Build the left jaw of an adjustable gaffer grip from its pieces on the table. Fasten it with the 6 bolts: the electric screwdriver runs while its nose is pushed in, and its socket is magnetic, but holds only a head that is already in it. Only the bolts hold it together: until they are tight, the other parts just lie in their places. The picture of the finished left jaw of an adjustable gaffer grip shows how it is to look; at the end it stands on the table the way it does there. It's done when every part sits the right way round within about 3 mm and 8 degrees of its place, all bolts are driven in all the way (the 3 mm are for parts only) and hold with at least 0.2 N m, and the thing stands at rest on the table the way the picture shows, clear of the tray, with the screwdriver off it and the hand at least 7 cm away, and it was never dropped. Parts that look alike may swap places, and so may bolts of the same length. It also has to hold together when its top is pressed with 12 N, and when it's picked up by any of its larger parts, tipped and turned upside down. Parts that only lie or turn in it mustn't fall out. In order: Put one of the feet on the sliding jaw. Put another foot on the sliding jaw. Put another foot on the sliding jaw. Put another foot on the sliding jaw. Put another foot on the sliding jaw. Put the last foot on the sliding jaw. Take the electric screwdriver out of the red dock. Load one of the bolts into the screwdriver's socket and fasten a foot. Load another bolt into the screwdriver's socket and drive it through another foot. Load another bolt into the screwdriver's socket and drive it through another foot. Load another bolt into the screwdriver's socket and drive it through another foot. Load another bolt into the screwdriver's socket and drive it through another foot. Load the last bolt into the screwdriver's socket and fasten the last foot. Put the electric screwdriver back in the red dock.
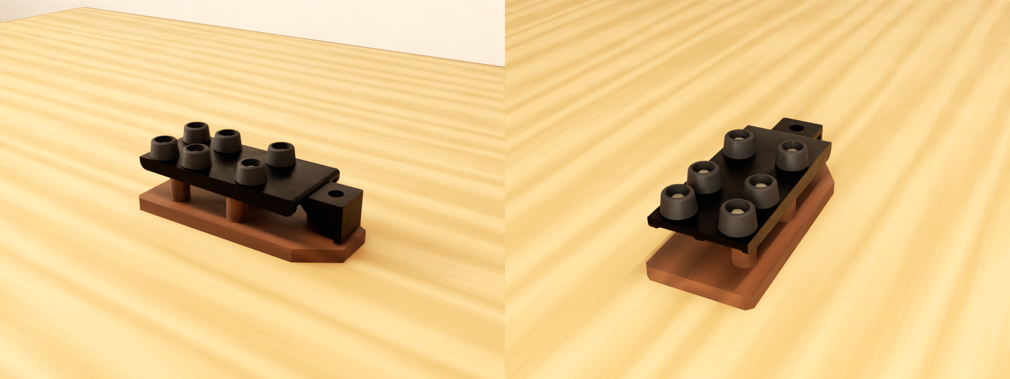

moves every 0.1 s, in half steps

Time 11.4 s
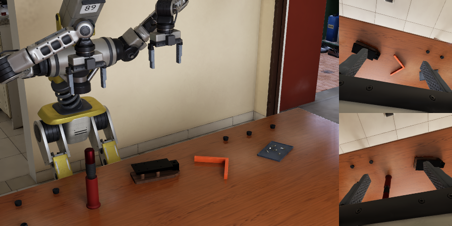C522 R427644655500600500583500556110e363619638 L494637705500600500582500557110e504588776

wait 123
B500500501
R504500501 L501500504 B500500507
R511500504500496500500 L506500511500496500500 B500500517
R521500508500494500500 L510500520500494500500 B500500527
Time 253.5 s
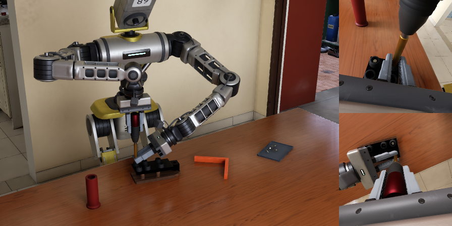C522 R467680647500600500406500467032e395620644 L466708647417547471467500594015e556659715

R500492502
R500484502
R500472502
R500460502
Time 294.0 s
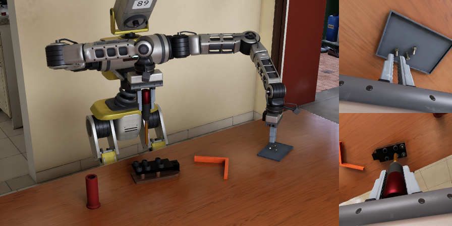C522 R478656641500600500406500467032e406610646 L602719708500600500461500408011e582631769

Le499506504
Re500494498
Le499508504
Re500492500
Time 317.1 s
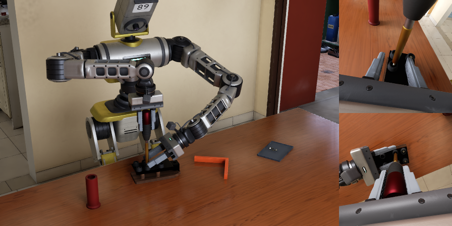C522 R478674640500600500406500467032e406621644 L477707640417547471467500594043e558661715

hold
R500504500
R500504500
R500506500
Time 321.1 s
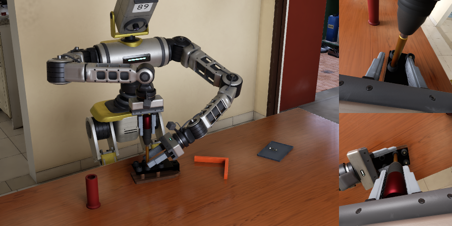C522 R478679640500600500406500467032e406623644 L477707640417547471467500594043e558661715

hold
hold
R500510500
hold
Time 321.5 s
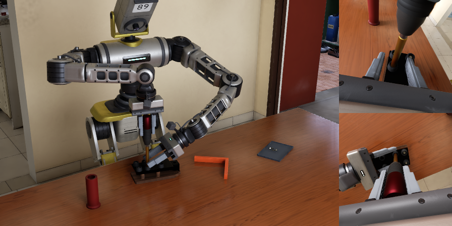C522 R478679640500600500406500467032e406623644 L477707640417547471467500594043e558661715

R500510500
R500510500
R500512500
hold
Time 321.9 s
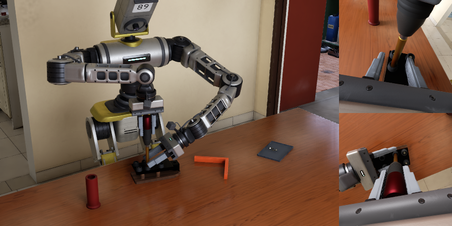C522 R478679640500600500406500467032e406623644 L477707640417547471467500594043e558661715

hold
hold
hold
R500510500
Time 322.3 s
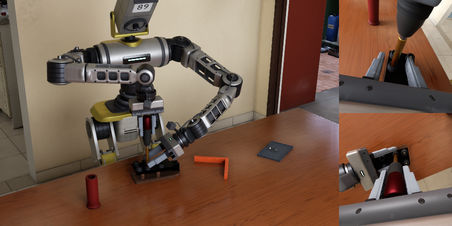C522 R478679640500600500406500467032e406623644 L477707640417547471467500594043e558661715

L500500500500500500471
R500510500
L502498498
R500512500 L502500498
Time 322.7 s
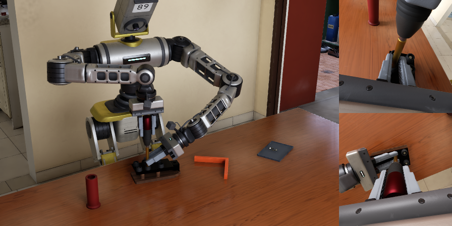C522 R478680640500600500406500467032e407623644 L477707640417547471467500595014e558661715

L502502498
R498512500 L500504500
L500506500
L500508498
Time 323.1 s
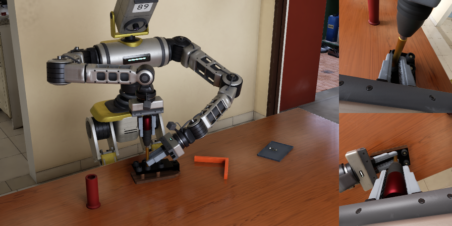C522 R478680640500600500406500467032e406623644 L477707640417547471467500594014e558661715

L500508498
hold
hold
hold
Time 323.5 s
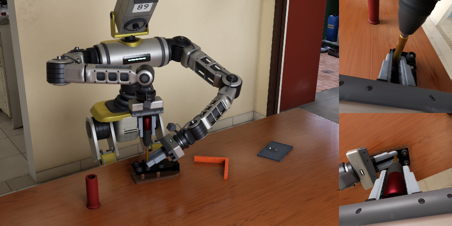C522 R478680640500600500406500466032e406623644 L477708640417547471467500594014e558662715

hold
hold
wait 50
R500506500
R498498500
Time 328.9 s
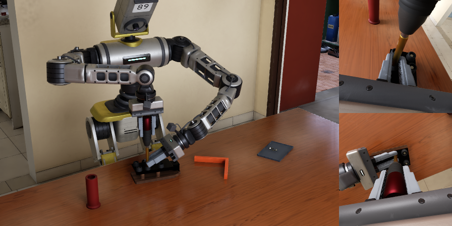C522 R478680640500600500406500467032e406623644 L477708640417547471467500594014e558662715

R498490500
R498480500
R498468500
R498458500
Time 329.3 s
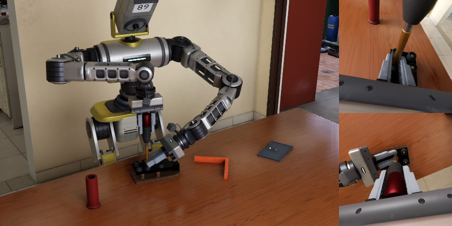C522 R478676639500600500406500467032e406622644 L477708640417547471467500594014e558662715

R500452500e503472507 L502498500
R502432500 L509488504
R502418500 L521476508e517476507
R502428500 L534472513
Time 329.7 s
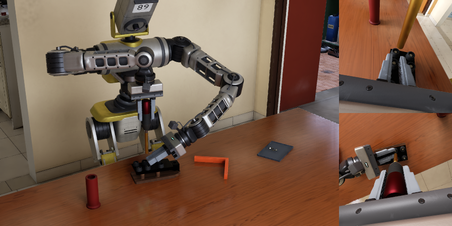C522 R478662639500600500406500467032e406615646 L479706640417547471467500594014e560659716

R502452500 L548474517
R502478502 L551476520
L553478520506498499500
L555488521521490498500
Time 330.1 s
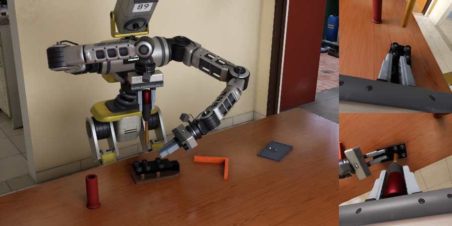C522 R478656640500600500406500467032e407612647 L490700644417548471466499594014e567655723

R504498501 L560498526535482497500
R517498505 L573504534546474495500
R532498514 L586506539551468491500
R543500521 L592506540553466492500
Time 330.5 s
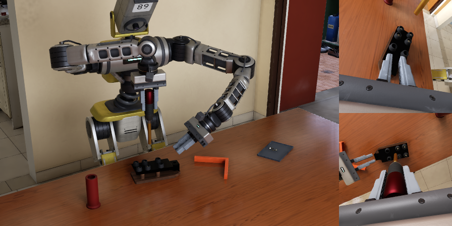C522 R482656641500600500406500467032e411612647 L506701651425560473449473582014e573645730

R544500523 L592506542551464491500e521446537
R535500517 L591506544549462491500
R522498510 L591506544547460491500
R509500504 L588508541545458490500
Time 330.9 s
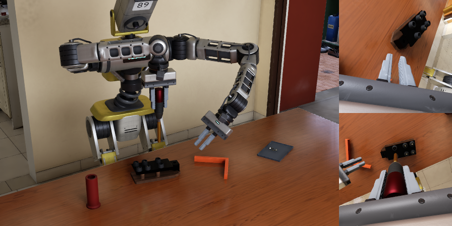C522 R489656645500600500406500467032e418610648 L526702661436573477427452549014e578635738

L584504539543456490500e507460528
L584506539543454490500
L586504539541452488500e506478532
L590504542537452487500
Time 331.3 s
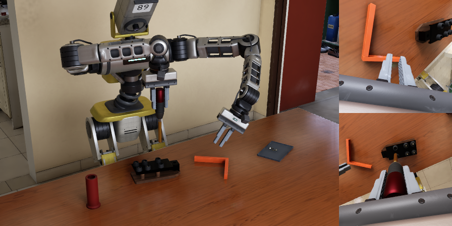C522 R490656645500600500406500467032e418611648 L545703669449584482414449505014e579628745

L590506542535450486500e507498536
L588504539533448486500e508506534
L586506541532448484500
L586508541528448483500e507504528
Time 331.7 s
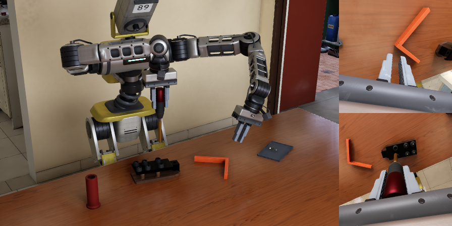C522 R490656645500600500406500467032e418611648 L564704678465593487416463461014e581628753

L590512542526446483500
L594516543524444482500
L596516543522444482500e502514523
L596516543518444481500
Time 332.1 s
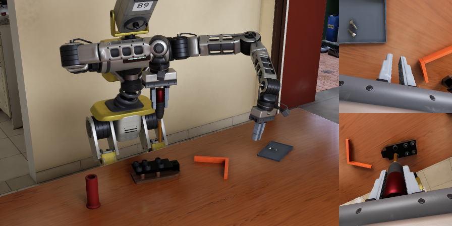C522 R490656645500600500406500467032e418611648 L584707687481598493437483424014e582629758

L590518542516444481500
L579516534514446478500
L568522529510452482500e501512504
L549530520505468487500
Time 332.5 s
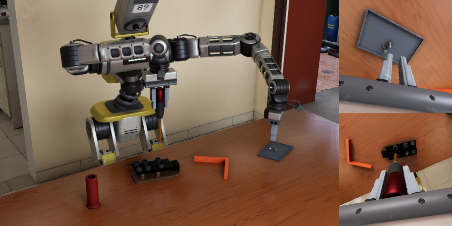C522 R490656645500600500406500467032e418612648 L602711695497600499470498405014e582631760

L530534514503484493500
L513532507
L504524501
L500512500
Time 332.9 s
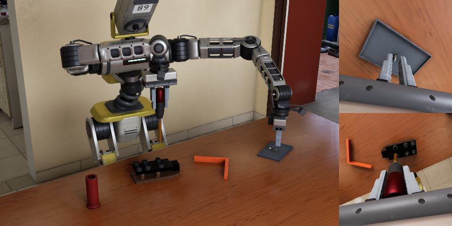C522 R490656645500600500406500467032e418612648 L606717697500600500477500403014e582634759

hold
hold
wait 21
L500502500
L500508500500498500500
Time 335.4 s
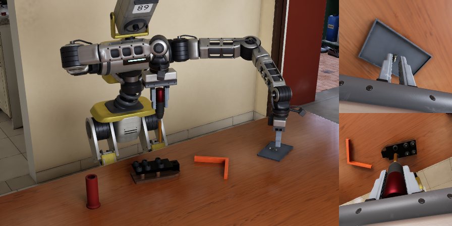C522 R490656645500600500406500467032e418612648 L606718697501600500477500403014e582634759

L498516498500494500500
L498518498500494500500
L500518500500494500500
L500516500e500514500
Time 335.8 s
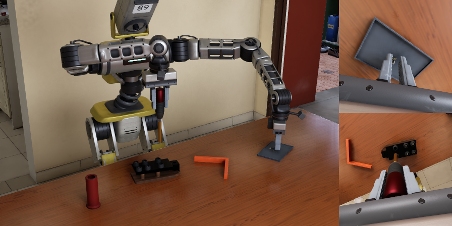C522 R490656645500600500406500467032e418612648 L606721697500600500481500402014e582636757

L500514500
L502508500
hold
hold
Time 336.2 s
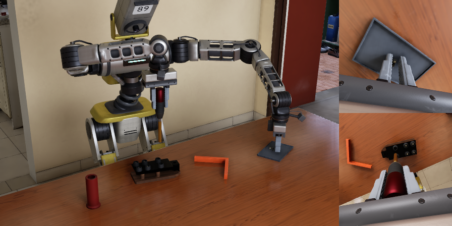C522 R490656645500600500406500467032e418612648 L606723697500600500481500402014e582637757

L500500500500500500492
hold
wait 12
L500498502
L500490502
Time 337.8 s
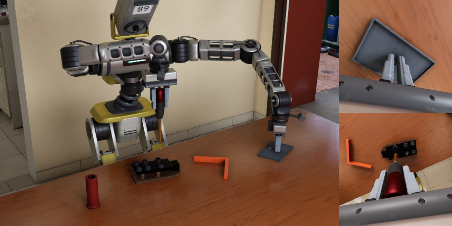C522 R490656645500600500406500467032e418612648 L606723697500600500481500402008e582637757

L500484498
L502484488
L503490484
L502502488
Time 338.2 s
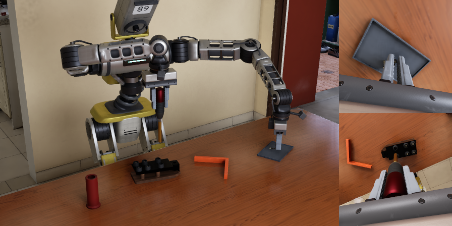C522 R490656645500600500406500467032e418612648 L606720695500600500481500402008e582636756

L503512494
L503516496
L500514500500500500504
hold
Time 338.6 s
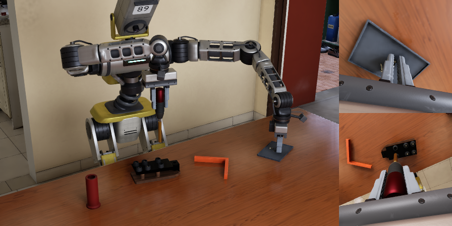C522 R490656645500600500406500467032e418612648 L607723694500600500481500402012e582638754

hold
hold
L498500500
L490502500
L483504503
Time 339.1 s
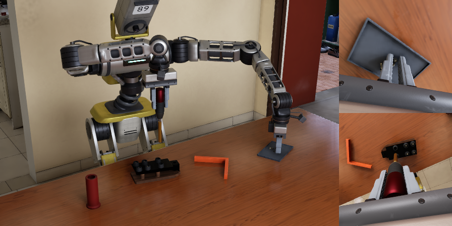C522 R490656645500600500406500467032e418612648 L606724694500600500481500402012e582638755

L481504504
L483504503
L490504500
hold
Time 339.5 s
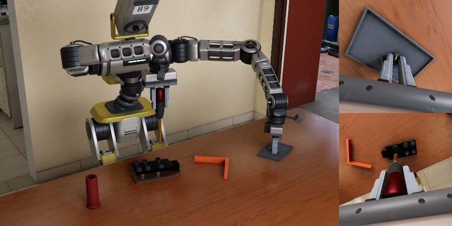C522 R490656645500600500406500467032e418612648 L602724695501600500481500402012e582638756

hold
L500502500500500500488
hold
hold
hold
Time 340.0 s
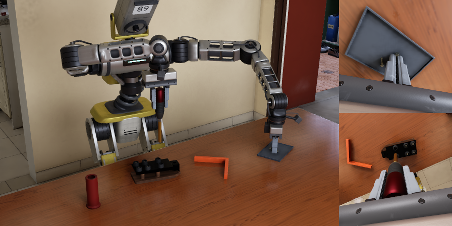C522 R490656645500600500406500467032e418612648 L602724695501600500481500402002e582638756

hold
hold
hold
hold
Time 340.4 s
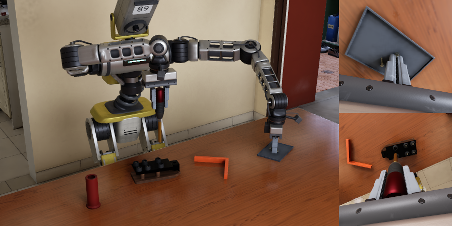C522 R490656645500600500406500467032e418612648 L602724695501600500481500402002e582638756

hold
hold
hold
L500500500500500500509
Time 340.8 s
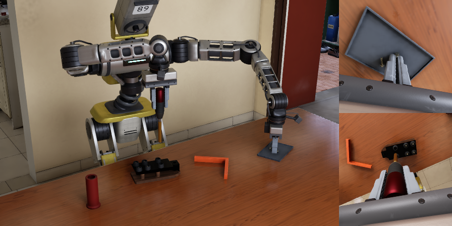C522 R490656645500600500406500467032e418612648 L602724695501600500481500402003e582638756

L500486502
L498468500
L491452496500500500509
L483446493500504502500
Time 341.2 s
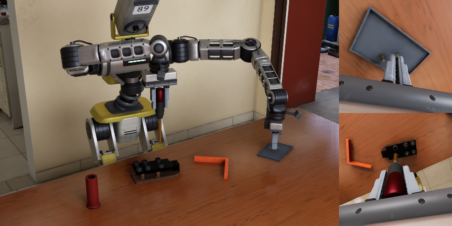C522 R490656645500600500406500467032e418612648 L602718694501600500481500402003e582636758

L472456488496520511500
L460466484490538520500
L449468478487548524500
L438464472483552525500
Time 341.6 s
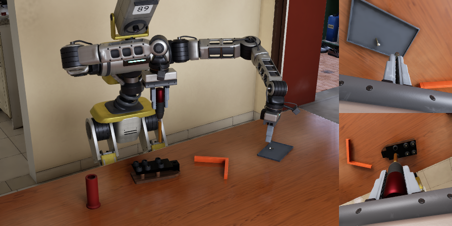C522 R490656645500600500406500467032e418612648 L593710691488599495459491409003e582634760

L431464468479552524500
L430464470477552524500
L429468468475552524500
L425472465471550523500
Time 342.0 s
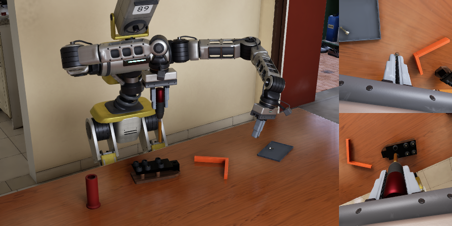C522 R490656645500600500406500467032e418612648 L578702684467594488431468435003e582635760

L428474464469550523500e498504487
L429478466466548520500
L430482464464546519500
L427486466462544519500
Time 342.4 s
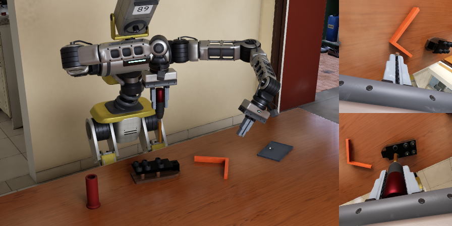C522 R490656645500600500406500467032e418612648 L562697676448583482421445474003e582637757

L427488466458542518500
L427490466456540516500
L427492468454538516500
L427496468452536515500
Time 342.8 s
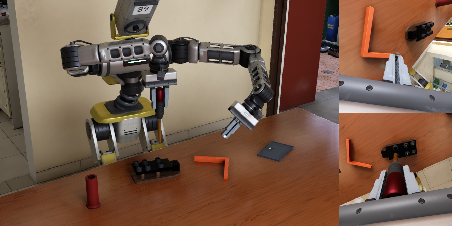C522 R490656645500600500406500467032e418612648 L546695669431569476427433517003e581642753

L429498468448534514500e492530478
L431498468448532514500
L429500466446530514500
L425502465444526514500
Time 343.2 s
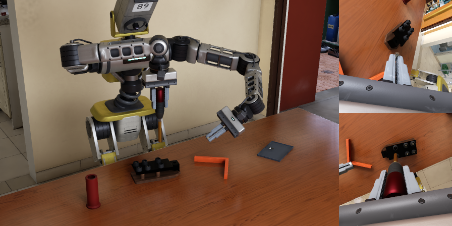C522 R490656645500600500406500467032e418611648 L531695662418550472444441558003e579650747

L425496465443522511500
L427494468443520511500
L427498468441518511500
L429502468441516511500e471556470
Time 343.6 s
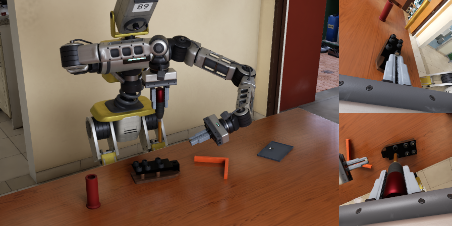C522 R490656645500600500406500467032e418611648 L514694654410529468460469586003e574662742

L436502473443512509500
L446502475449508509500
L443502477468504506500
L441506476485502503500
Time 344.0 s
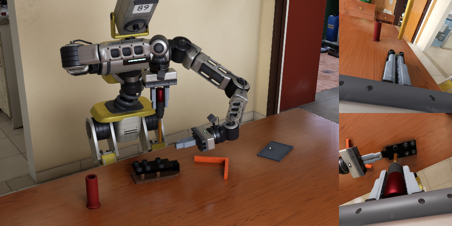C522 R490656645500600500406500467032e418612648 L501695649406512468467498594003e567673736

L443508479
L450508482
L462506487
L475504491
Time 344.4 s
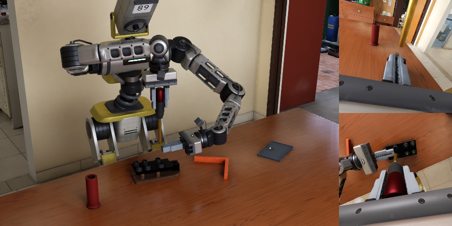C522 R490656645500600500406500467032e418612648 L490697645406511468468500595003e562676730

L489502496
hold
L500500502
hold
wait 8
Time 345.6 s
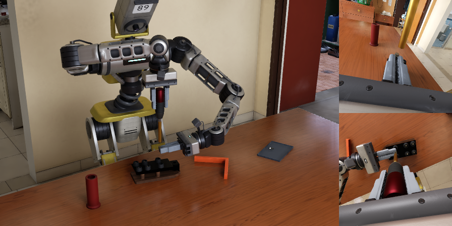C522 R490656645500600500406500467032e418612648 L489697644406511468467500595003e561676730

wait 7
R500504498
R501508496
R499510494
R499508496
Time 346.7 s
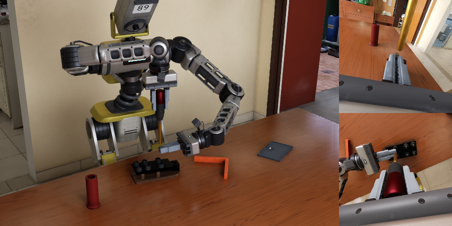C522 R490658644500600500406500467032e418612648 L489697644406511468467500595003e561676730

R498508498
R500508500
R500508500
R500508500
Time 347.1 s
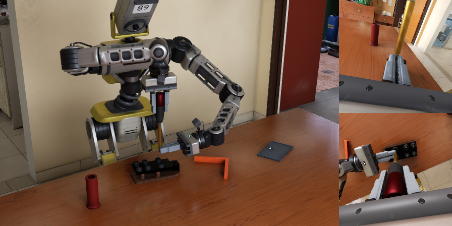C522 R490660644500600500406500467032e418613647 L489697644406511468467500595003e561676730

R500508502
R500508502 L500496500
R500510500 L500494500500500502509
R500512500
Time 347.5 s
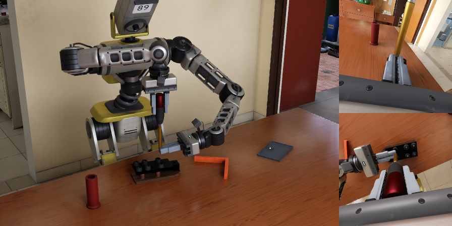C522 R490661644500600500406500467032e418614647 L489697644406512468467500595004e561676730

hold
hold
hold
R500502500
